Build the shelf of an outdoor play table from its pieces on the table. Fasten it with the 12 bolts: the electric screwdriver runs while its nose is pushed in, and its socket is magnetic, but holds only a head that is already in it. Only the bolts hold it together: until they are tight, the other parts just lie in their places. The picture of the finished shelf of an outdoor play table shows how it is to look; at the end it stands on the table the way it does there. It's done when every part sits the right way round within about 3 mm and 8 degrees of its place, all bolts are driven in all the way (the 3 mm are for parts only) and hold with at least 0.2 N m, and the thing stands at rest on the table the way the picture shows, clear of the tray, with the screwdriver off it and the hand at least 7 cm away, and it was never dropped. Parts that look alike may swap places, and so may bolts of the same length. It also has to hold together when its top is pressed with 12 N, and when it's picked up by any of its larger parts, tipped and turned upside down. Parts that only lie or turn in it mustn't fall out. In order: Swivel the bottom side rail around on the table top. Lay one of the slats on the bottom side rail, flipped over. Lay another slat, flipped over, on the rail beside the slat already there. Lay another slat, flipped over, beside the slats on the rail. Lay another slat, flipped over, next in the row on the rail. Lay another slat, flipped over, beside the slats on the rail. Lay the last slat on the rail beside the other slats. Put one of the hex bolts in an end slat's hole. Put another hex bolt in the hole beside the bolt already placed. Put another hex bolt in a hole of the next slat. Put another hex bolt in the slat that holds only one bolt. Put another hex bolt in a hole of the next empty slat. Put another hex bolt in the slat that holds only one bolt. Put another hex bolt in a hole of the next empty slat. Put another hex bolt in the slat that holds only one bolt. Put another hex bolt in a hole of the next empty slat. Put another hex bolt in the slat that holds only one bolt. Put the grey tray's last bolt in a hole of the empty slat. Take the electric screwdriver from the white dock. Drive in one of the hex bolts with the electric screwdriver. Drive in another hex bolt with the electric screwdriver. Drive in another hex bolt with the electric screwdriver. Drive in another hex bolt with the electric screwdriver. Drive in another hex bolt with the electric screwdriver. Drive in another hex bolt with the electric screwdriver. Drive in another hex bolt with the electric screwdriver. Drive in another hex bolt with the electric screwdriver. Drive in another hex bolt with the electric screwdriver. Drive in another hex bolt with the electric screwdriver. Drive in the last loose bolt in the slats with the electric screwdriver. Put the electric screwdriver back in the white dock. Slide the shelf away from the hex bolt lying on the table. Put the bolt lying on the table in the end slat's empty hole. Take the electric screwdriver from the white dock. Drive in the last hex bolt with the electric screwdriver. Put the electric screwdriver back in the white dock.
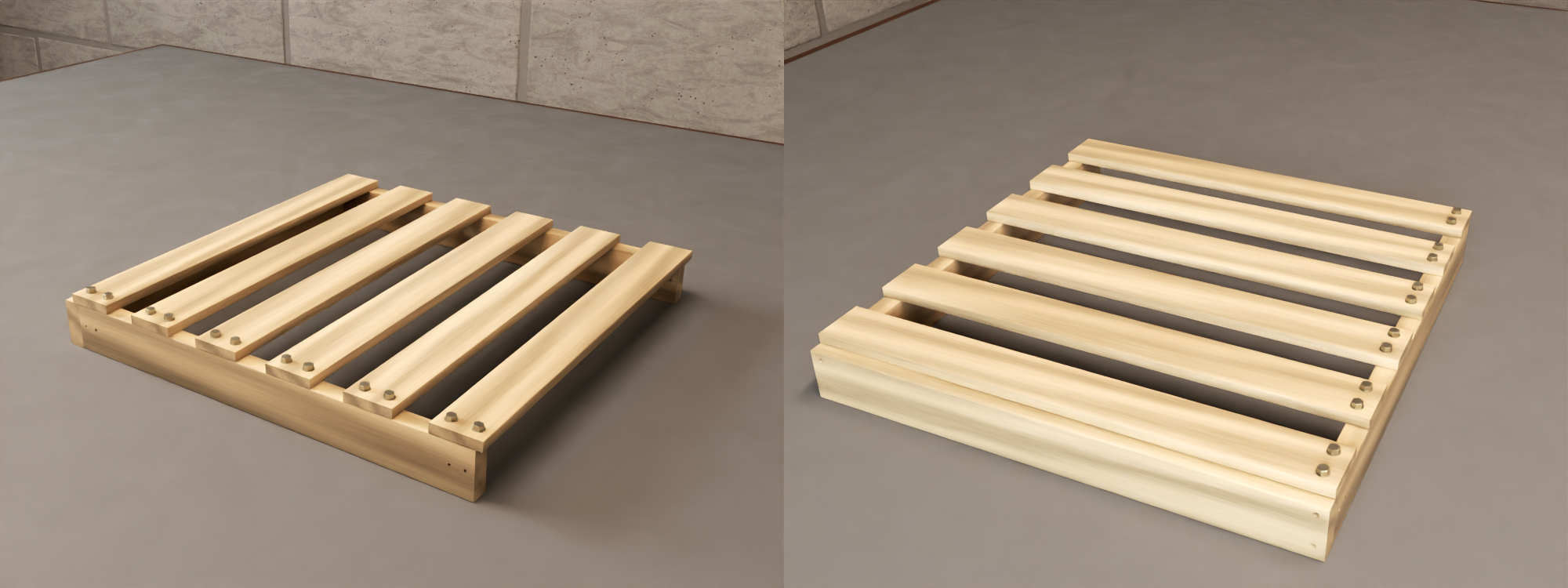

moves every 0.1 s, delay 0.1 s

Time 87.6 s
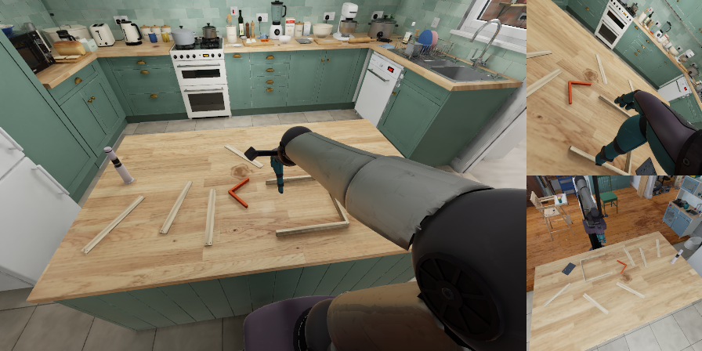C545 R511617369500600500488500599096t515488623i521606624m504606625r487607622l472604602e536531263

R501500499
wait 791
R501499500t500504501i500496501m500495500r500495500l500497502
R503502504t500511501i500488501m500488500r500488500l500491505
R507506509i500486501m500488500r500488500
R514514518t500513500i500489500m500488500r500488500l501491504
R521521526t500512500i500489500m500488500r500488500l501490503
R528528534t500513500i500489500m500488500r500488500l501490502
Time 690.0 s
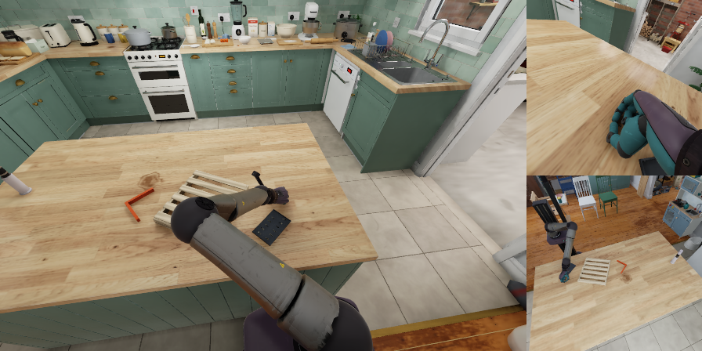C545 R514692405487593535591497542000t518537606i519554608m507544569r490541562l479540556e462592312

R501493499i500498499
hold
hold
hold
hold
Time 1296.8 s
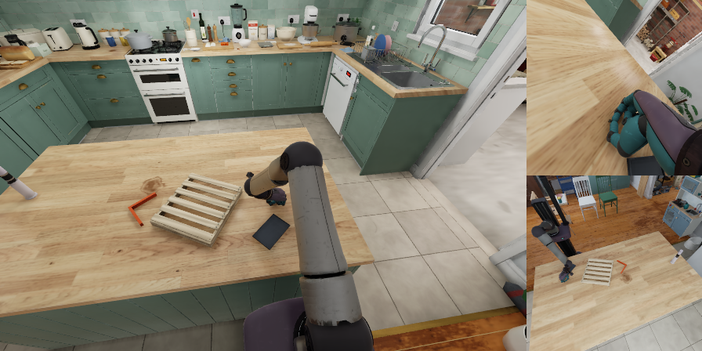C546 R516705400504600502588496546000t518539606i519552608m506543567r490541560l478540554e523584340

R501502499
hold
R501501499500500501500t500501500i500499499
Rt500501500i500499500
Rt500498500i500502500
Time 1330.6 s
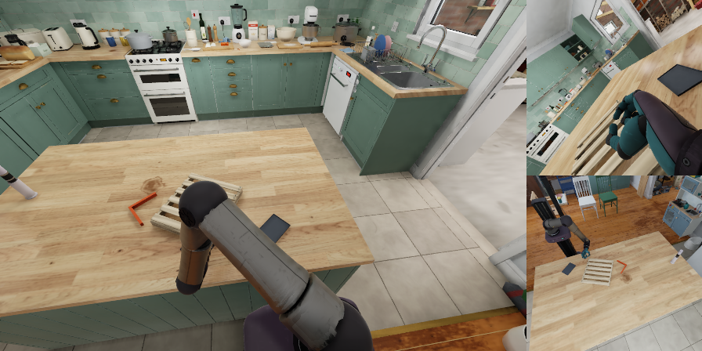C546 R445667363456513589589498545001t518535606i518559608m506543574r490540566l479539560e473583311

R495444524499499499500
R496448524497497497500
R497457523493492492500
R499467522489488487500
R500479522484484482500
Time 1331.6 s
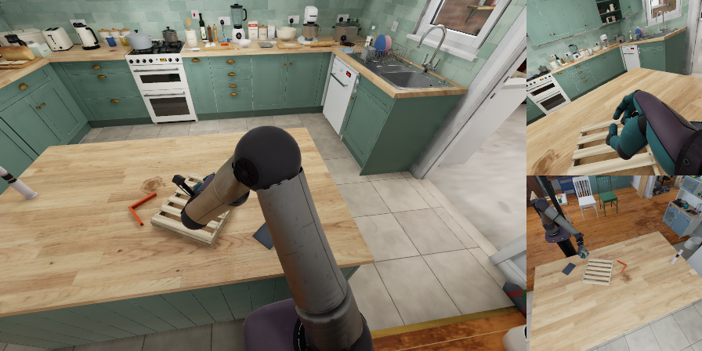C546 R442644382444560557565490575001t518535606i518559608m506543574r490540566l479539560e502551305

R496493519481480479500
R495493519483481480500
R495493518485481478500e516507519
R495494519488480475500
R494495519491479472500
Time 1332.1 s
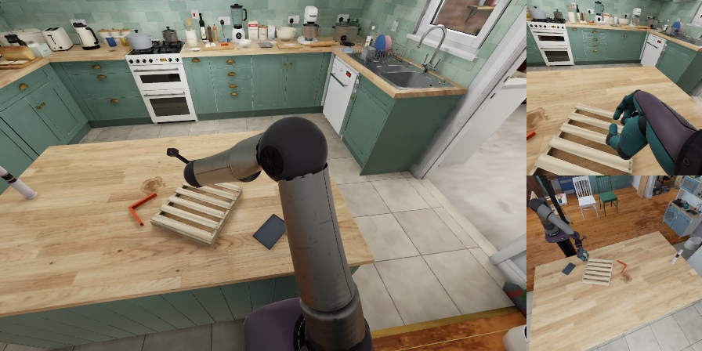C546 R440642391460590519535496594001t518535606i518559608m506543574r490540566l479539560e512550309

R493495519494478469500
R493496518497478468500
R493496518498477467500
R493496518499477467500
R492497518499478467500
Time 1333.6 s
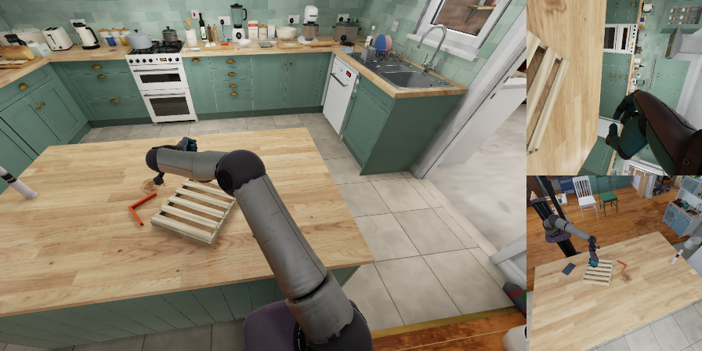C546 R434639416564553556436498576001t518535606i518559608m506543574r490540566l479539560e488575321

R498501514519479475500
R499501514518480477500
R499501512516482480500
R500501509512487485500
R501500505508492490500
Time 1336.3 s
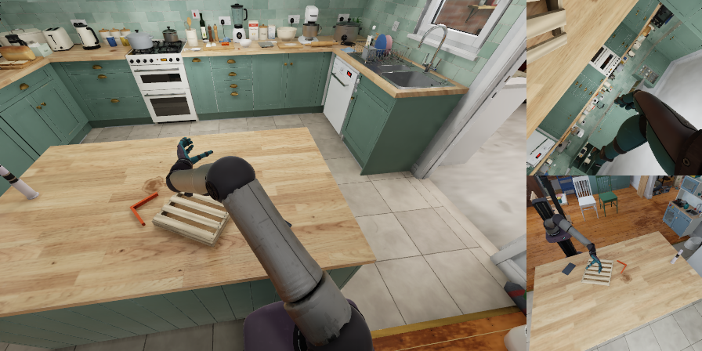C546 R430638424553509584415508552096t515488623i521604625m504606626r488607622l472604602e481577319

B500526500
B500530500
B500535500
B500539500
B500542500
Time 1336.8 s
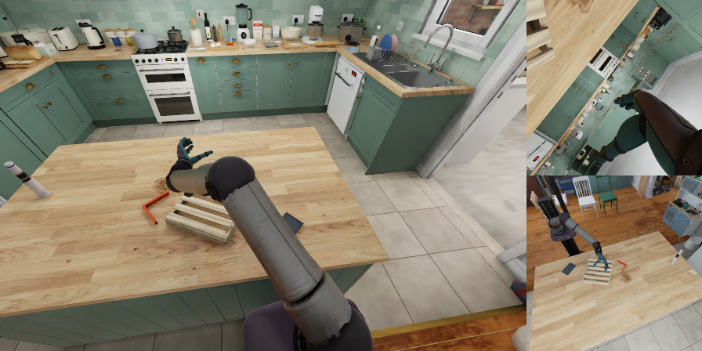C544 R426634428552509585414508551096t515488623i521604625m504606626r488607622l472604602e478574324

B500546500
B500550500
B500553501
B500556501
B501558500
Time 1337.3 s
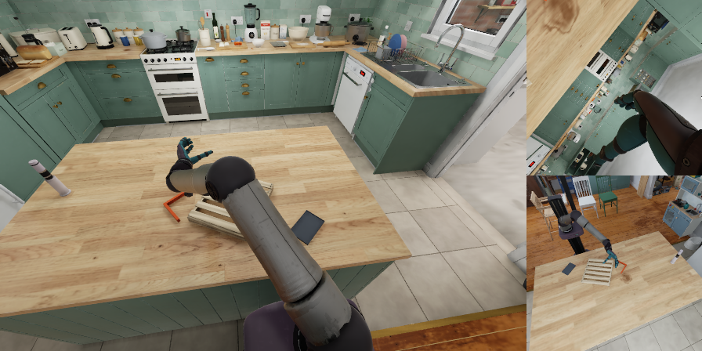C545 R425636425552509585414508551096t515488623i521604625m504606626r488607622l472604602e475575320

B501561500
B500564500
B500566500
B500567500
B500569500
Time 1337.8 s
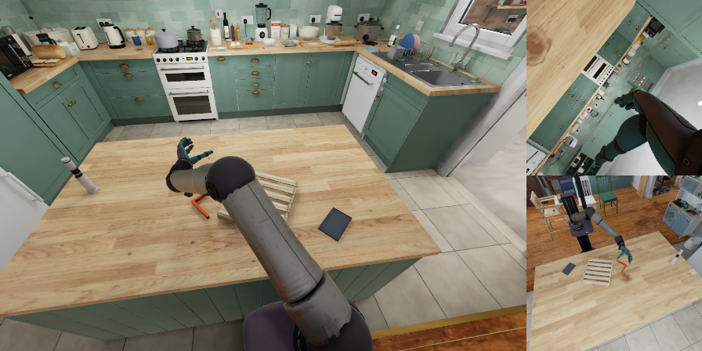C545 R432634427554509584416508553096t515488623i521604625m504606626r488607622l472604602e483573322

B500570500
B500571500
B500572501
B500572501
B501572500
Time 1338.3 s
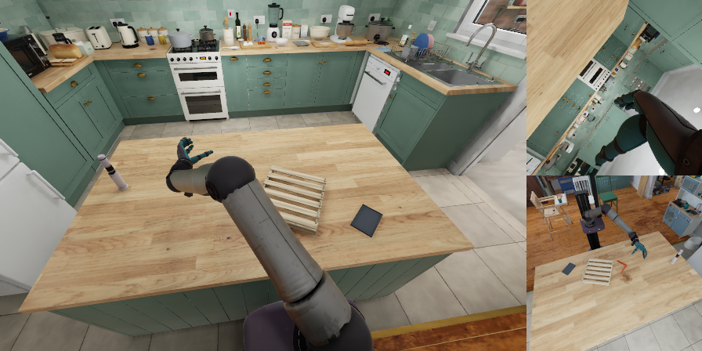C545 R424634425552509585415508552096t515488623i521604625m504606626r488607622l472604602e477574320

B501572500
B500571500
B500570500
R502498498 B500569500
B500568500
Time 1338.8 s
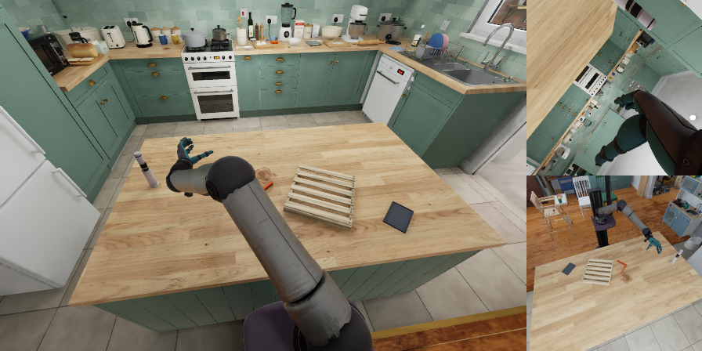C545 R425637425552509585415508552096t515488623i521604625m504606626r488607622l472604602e474576320

B500566500
B500564501
B500561501
B500559500
B500556500
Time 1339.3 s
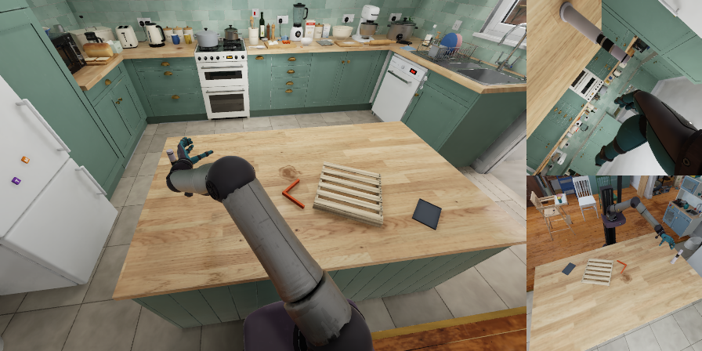C545 R426636427553509584415508552096t515488623i521604625m504606626r488607622l472604602e475575322

B500553500
R501499499 B501550500
B501547500
B500543500
B500539500
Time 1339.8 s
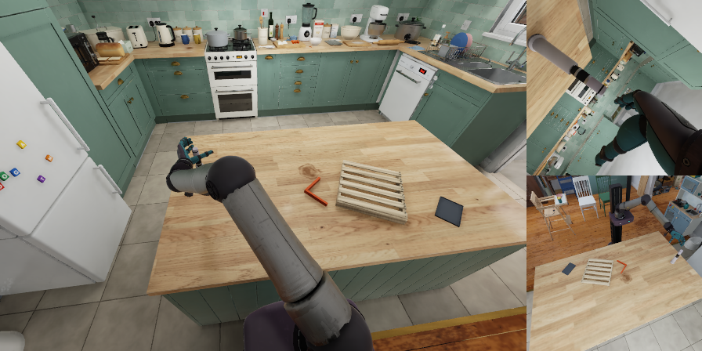C545 R428637424552509585415508552096t515488623i521604625m504606626r488607622l472604602e479576320

B500535500
B500531500
B500526500
B500522500
B500518500
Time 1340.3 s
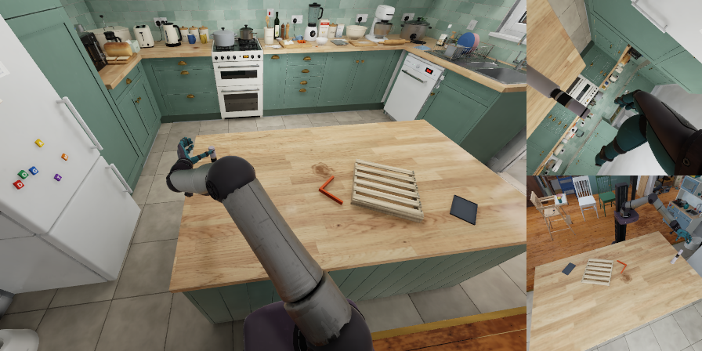C545 R433638423553509585415508552096t515488623i521604625m504606626r488607622l472604602e485576319

B500513500
B500508500
hold
hold
hold
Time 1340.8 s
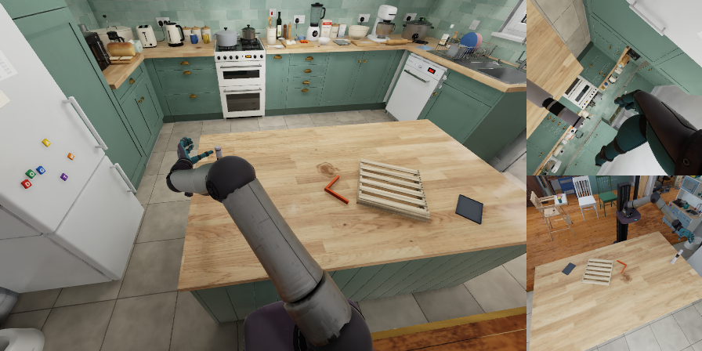C545 R433635428552509585415508552096t515488623i521604625m504606626r488607622l472604602e486574324

hold
hold
hold
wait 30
Rt500504501i500498501m500496500r500496500l500498502
R503503500t500505502m500499500
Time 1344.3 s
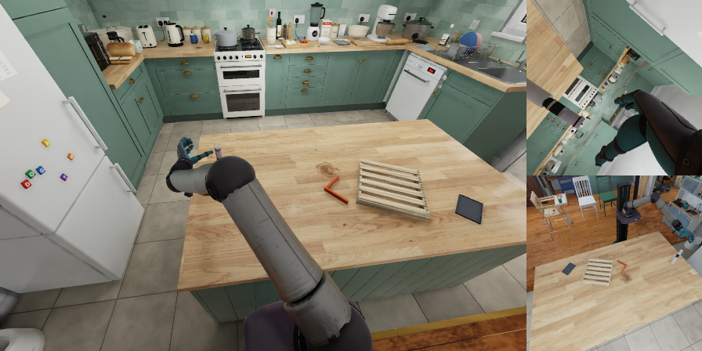C544 R433633430553509584415508553096t515488623i521604625m504606626r488607622l472604602e485572325

R505508502i500498501
R508516505t500501500m500498499
R510522508m500498500
R513529511
R515533512
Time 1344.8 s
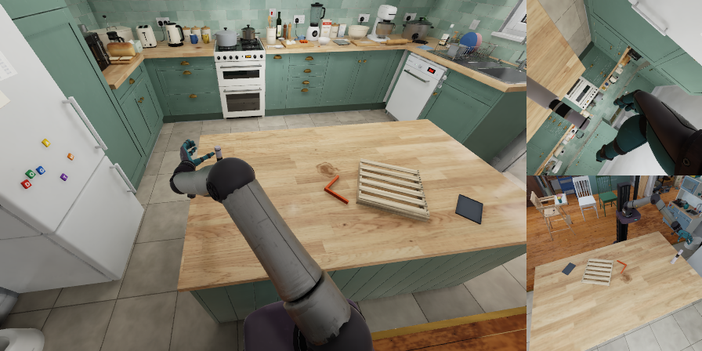C544 R435638432553509584415508553094t515492624i521601626m504603625r488603622l472602604e484575327

R516532515
R517530518
R518526523
R520522526
R520518529
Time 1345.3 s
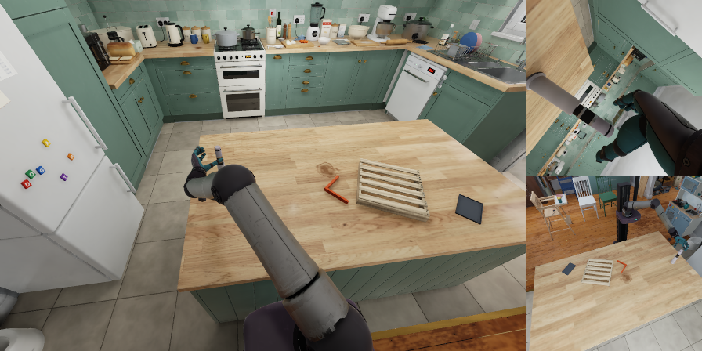C544 R442653441553509584415508553095t515492624i521601626m504603626r488603622l472602604e485587334

R520514529
R520510529
R520507528
R519504526
R516502523
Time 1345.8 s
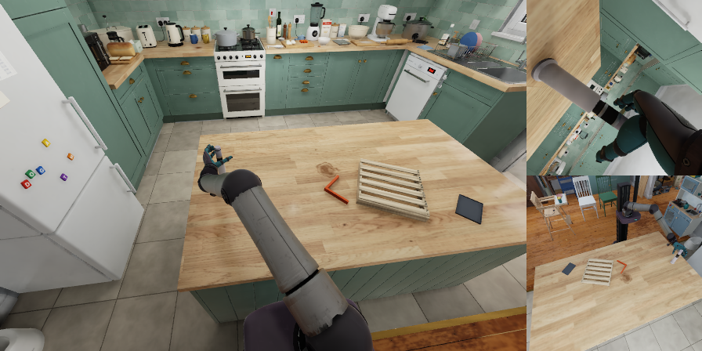C544 R451659454553509584415508553095t515492624i521601626m504603626r488603622l472602604e489595340

R513501518
R510500514
R508500509
R505499506
hold
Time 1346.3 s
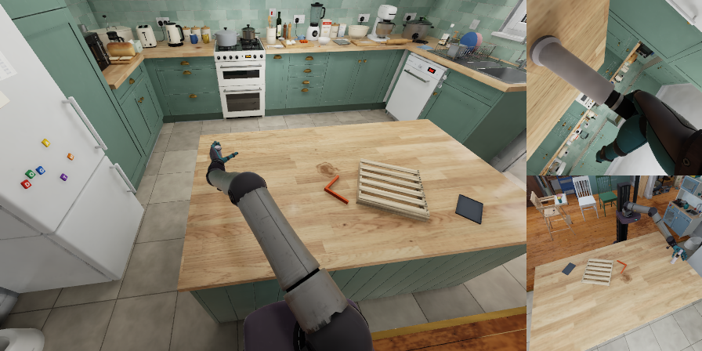C544 R455660461553509584415508553095t515492624i521601626m504603626r488603622l472602604e491599342

hold
hold
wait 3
Rt500501501i500499500m500499500
Rt505512503i500468499m501485499r500493501l500499501
Rt513540500i499442477m501451482r500466496l501484505
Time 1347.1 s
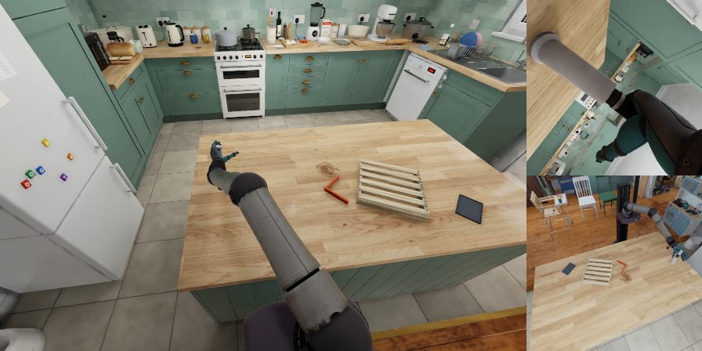C544 R456660462553509584415508553092t515492624i521598627m504602626r488603622l472602604e491600342

Rt514563486i499446446m501441456r502436466l505447497
Rt511555480i498477441m501458446r503445442l507436469
Rt507529483i500501466m501487460r502475447l506458447
Rt504513488i501505488m500499481r501498471l501487458
Rt502507493i501504492m500501491r500502489l498504479
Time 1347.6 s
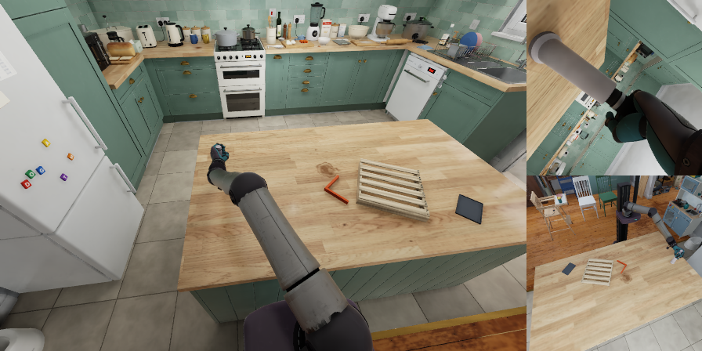C544 R456660462553509584415508552000t533557609i520539571m505539572r490535569l479535568e491600342

R501499499501500500500t501506495i501505492m500501492r500503491l499504488
Ri501505491m500502491l500505487
R501498499t501503498i501506491m500503492r499505491
R501496500t500503498i501506490m500503491r499505490l500507487
R501492501i501507490m500504491r499506490l500507487
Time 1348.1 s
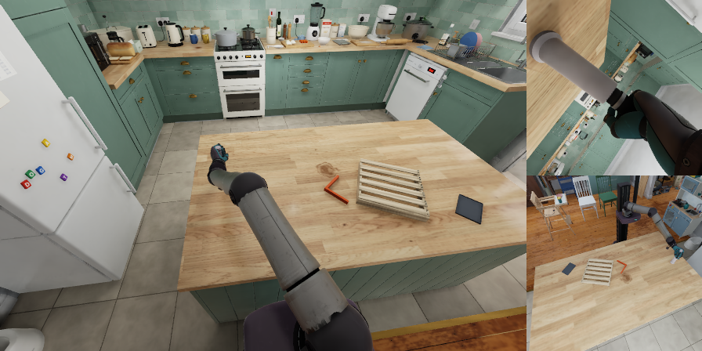C544 R456660462553509585415508552000t535562604i520538569m505538570r491534565l478533563e491600342

R502487502i501508490m500504490r499507489l500508486
R502479502m500505490l500508487
R503472501i501509490r499508489l500508487
R502464499m501506489r499509489l500508486
R502459499m501507489r499510489
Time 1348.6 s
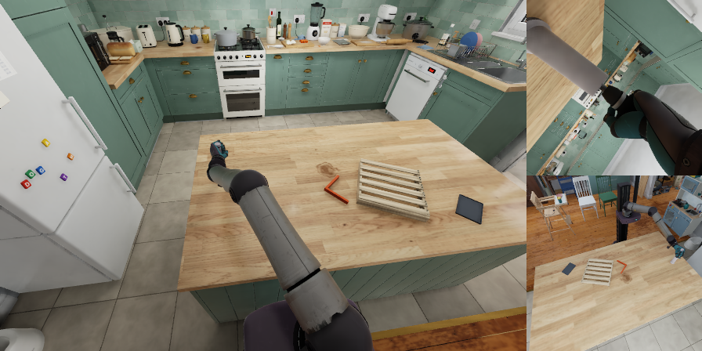C544 R456654463553508585415508552000t535563604i520537568m505537568r490533564l479533562e492596341

R501456499
R502456499m500508489l500508486
R501458499r499510489
R501462499
R501470499i500510491
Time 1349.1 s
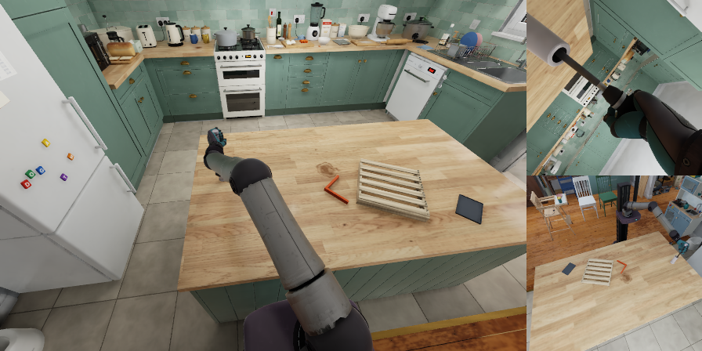C544 R456636463553508585415508552000t535563604i520537567m506537568r491533563l479532561e494584338

R501479499l501508485
R502488499m500508488
hold
hold
R501499498499500501500
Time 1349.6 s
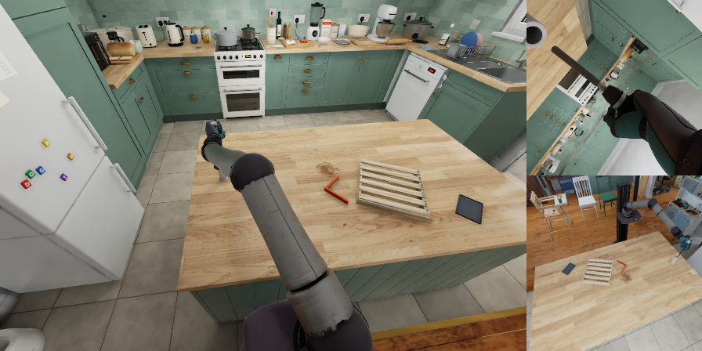C544 R456627463553508584415508552000t535563604i520537567m506537568r491533563l479532561e495579337

hold
hold
R502498499
hold
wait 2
Ri501510491
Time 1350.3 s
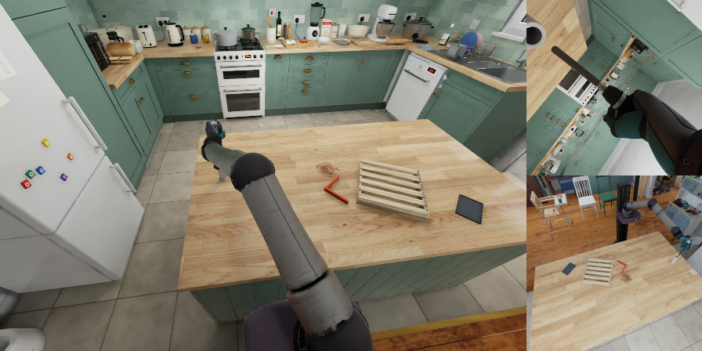C544 R456627463553509584415508552000t535563604i520537567m506537568r491533563l479532561e495579337

hold
Rl501508485
Rr500510489
hold
hold
Rr499510489
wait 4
Rl501507485
hold
Rl500507485
hold
Ri502510492r498510489
Rl500507486
hold
Ri501510492r499510490
hold
hold
hold
Rm499508488
hold
hold
Ri500510492m500508488
hold
Rl499507486
hold
hold
hold
Rl500508486
hold
hold
Ri501510492
hold
hold
Rm501508488
hold
hold
Rl500508487
hold
hold
hold
Rm500508488
hold
hold
Ri502510491
hold
hold
hold
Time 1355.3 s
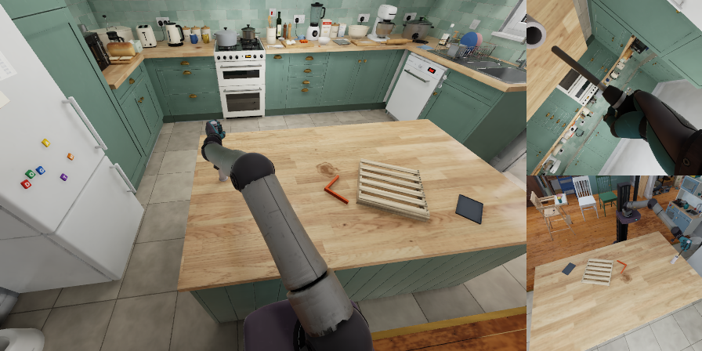C544 R456627463553509584415508552000t535563603i520538567m505537568r491533563l479532561e495579337

hold
Ri501510492m499508489l500507486
Rr499511490
hold
hold
Ri500510492
hold
hold
Rm500508488r499510490
hold
hold
Ri501510491
hold
Rm501508488l499507486
hold
hold
hold
Rl500507486
hold
hold
hold
Rm500508489
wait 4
Ri502510492
Rm499508488
B500498500
Rl500508486 B500494500
B500489500
B500484500
